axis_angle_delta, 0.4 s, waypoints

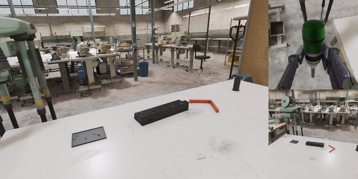R 591 -133 164, -64 14 -76, 20 98 1, 37. Base. Camera 1260 415 429, -88 34 -34, 37 93 -6

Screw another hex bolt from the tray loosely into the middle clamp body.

position: 0.0 0.0 0.1; rotation: -0.72 0.31 0.62 0.1; gripper: 2.0
base: 0.0 2.9 0.1
